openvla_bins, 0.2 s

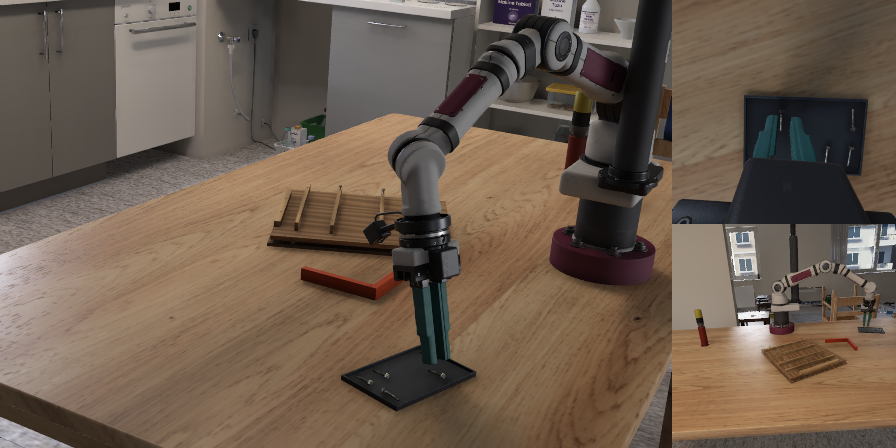R 125 161 1193, 11 99 12, -77 16 -62, 13. Camera 567, 6 -94 -32

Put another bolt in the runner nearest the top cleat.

133 132 125 130 122 128 41
